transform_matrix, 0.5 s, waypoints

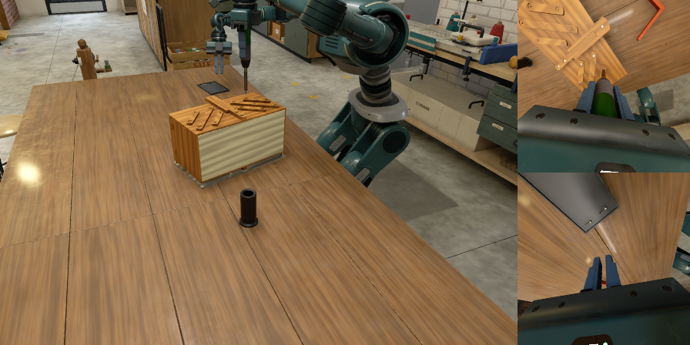R 498 -343 867, 4 40 -92, -100 -1 -5, 9. L 423 174 1081, 0 0 -100, -34 -94 0, 31. Base. Camera 506 1301 1373, -9 -84 -53, -99 11 0
right matrix: 0.029 -0.999 0.038 0.498 -0.918 -0.011 0.397 -0.343 -0.396 -0.046 -0.917 0.867; gripper: 0.009
left matrix: 0.941 -0.339 0.005 0.423 -0.339 -0.941 0.000 0.174 0.004 -0.002 -1.000 1.081; gripper: 0.031
base: 0.000 0.000 0.000

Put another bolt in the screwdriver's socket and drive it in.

right matrix: -0.617 -0.786 0.018 0.513 -0.772 0.610 0.177 -0.394 -0.150 0.096 -0.984 0.841
left matrix: 0.941 -0.339 0.003 0.423 -0.339 -0.941 0.002 0.174 0.002 -0.003 -1.000 1.082; gripper: 0.001
